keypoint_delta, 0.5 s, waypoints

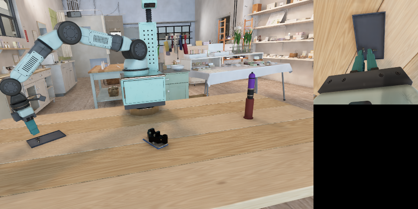R -585 341 796, 11 98 13, 78 0 -63, 13. Camera 392, -2 29 96, 100 6 0

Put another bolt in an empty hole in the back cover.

R495510502496500498496501498
